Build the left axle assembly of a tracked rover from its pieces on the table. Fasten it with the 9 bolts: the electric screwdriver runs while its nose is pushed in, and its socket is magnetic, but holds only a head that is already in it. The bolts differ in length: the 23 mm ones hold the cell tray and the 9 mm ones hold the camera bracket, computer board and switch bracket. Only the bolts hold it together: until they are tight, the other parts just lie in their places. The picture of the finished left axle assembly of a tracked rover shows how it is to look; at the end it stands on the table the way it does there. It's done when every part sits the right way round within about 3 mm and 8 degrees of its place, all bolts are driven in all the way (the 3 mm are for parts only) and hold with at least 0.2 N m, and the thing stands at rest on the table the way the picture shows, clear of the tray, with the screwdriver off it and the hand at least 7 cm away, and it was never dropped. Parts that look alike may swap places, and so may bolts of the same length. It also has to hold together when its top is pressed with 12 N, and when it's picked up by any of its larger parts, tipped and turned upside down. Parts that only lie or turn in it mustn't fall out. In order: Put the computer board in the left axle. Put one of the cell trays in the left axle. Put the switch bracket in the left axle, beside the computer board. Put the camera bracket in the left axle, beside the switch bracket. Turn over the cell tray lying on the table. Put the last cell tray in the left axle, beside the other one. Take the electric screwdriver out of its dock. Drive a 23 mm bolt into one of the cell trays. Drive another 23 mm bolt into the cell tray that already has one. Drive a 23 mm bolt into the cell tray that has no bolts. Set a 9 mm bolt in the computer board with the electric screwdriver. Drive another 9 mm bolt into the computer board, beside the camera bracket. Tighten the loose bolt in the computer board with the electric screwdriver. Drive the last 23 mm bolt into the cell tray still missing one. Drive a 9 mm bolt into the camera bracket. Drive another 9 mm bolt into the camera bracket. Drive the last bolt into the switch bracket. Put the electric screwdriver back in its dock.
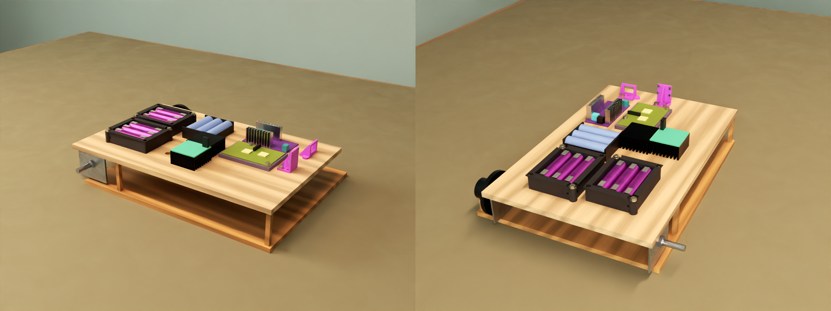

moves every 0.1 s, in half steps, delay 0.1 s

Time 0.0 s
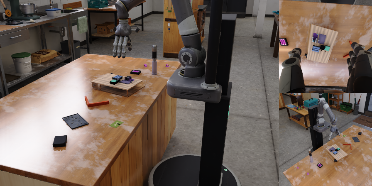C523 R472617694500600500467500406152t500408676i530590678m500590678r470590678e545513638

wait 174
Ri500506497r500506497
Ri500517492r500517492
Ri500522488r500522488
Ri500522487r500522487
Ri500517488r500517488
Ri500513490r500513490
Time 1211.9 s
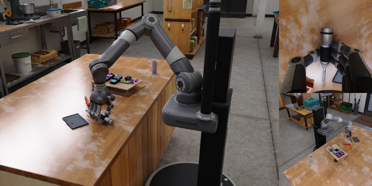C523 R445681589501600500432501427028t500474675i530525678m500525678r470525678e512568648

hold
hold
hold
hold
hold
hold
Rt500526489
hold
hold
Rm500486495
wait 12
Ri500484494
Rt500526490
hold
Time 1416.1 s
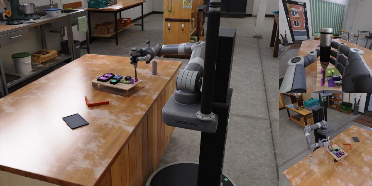C523 R489634709438499422422503562027t500473675i530524678m500524678r470524677e594616688

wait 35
R500500500
R502496500
hold
R500496500
hold
R500500500
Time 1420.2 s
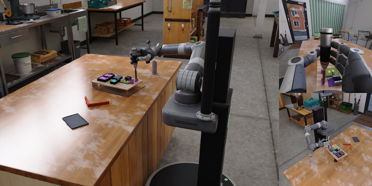C523 R489634710438499422422503562027t500473675i530524678m500524678r470524677e594616688

R500502500
hold
hold
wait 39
R500496498
hold
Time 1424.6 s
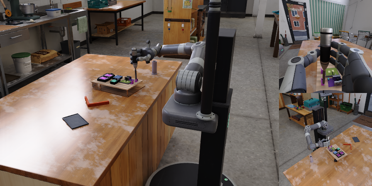C523 R489634710438499422422503562027t500473675i530524678m500524678r470524677e594617688

R500496500
R500498500
R500502498
hold
hold
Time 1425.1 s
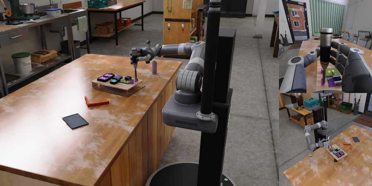C523 R489634710438499422422503562027t500473675i530524678m500524678r470524677e594616688

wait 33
R498498500
R498494500
hold
hold
R500500498
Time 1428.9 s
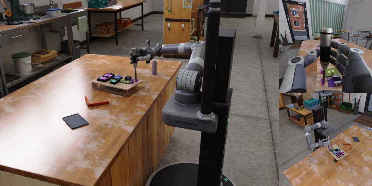C523 R489634710438499422422503562027t500473675i530524678m500524678r470524677e594616688

R500502498
R502502500
hold
hold
hold
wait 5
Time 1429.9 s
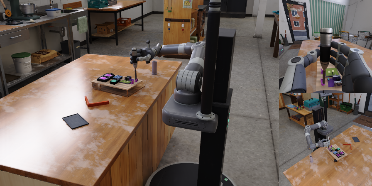C523 R489634710438499422422503562027t500473675i530524678m500524678r470524677e594616688

hold
hold
Rt500528489
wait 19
R500496500i500482493
R500494500
hold
Ri500483494
R500500500
